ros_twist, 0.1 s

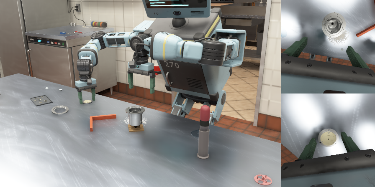R 404 -444 16, 1 0 -100, 97 -25 1, 70. L 469 11 193, 0 -1 -100, 0 -100 1, 110. Base. Camera 1468 798 630, -74 -58 -34, -61 79 -3

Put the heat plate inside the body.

right_twist: {linear: {x: 0.000, y: 0.000, z: 0.000}, angular: {x: 0.00, y: 0.00, z: 0.00}}
right_gripper: {position: 0.065}
left_twist: {linear: {x: 0.000, y: 0.000, z: 0.000}, angular: {x: 0.00, y: 0.00, z: 0.00}}
left_gripper: {position: 0.110}
cmd_vel: {linear: {x: 0.000, y: 0.000}, angular: {z: 0.00}}
